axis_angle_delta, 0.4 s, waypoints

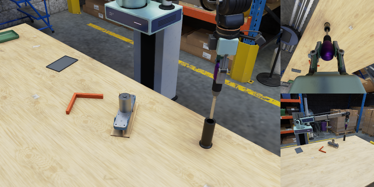R 473 790 300, -1 1 -100, 77 64 0, 34. Base. Camera 1174 1113 753, -59 -56 -58, -68 73 0

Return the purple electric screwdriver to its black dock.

position: 0.0 -0.1 -7.0; rotation: -0.66 0.75 -0.01 0.3; gripper: 0.0
base: 0.0 0.0 0.0
